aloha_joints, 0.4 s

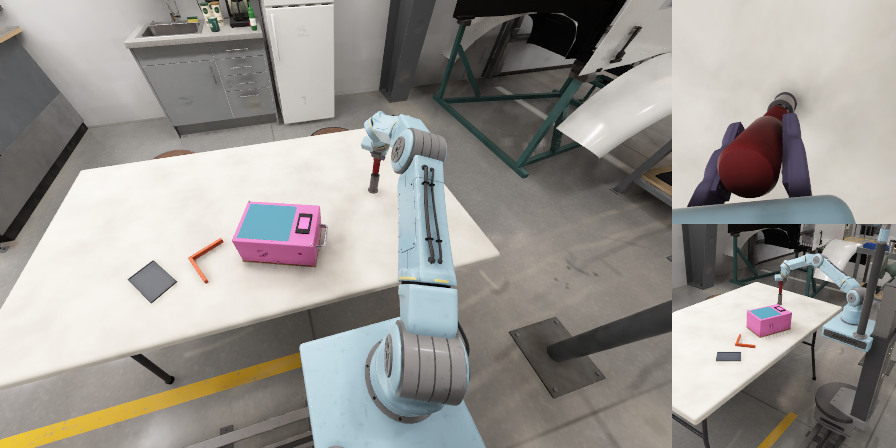R joints 21 66 18 53 -57 53 -141, 788 -230 948, 32 -32 -89, -70 -72 1, 34. Torso joints 584. Base. Camera 14 165 1565, 61 -16 -78, -25 -97 0
[0.373, 1.144, 0.321, 0.926, -0.989, 0.926, -2.456, 0.48, 0.584, 0.000, 0.000, 0.000]

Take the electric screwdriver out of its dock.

[0.375, 1.092, 0.332, 0.900, -0.974, 1.007, -2.529, 0.00, 0.584, 0.000, 0.000, 0.000]
